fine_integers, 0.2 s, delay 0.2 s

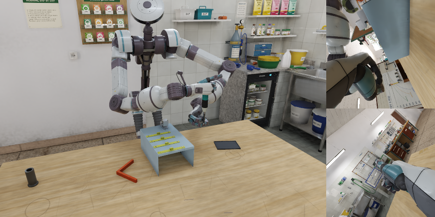R 674 215 409, -54 84 -4, 84 54 -1, 0, tips 84 118 98, 32 47 78, 6 48 82. L 723 144 180, 98 16 -12, -18 97 -15, 0, tips 24 -50 133, 28 -66 135, 9 -55 81. Base. Camera 1755 -470 752, -88 30 -37, 33 94 -1
67398,21507,40944,-8051,-14562,-7550,0,8370,11767,9835,3233,4713,7826,643,4760,8178,72291,14356,17997,-2680,16730,94,0,2412,-5036,13296,2820,-6579,13484,913,-5535,8081,0,0,0

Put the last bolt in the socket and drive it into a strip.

67413,21618,39491,-8134,-14699,-7489,0,8344,11791,9824,3232,4988,7279,684,5128,7411,72245,14370,18058,-2680,16723,95,0,2496,-5236,13202,2869,-6296,13304,912,-5556,8157,7,-1,0
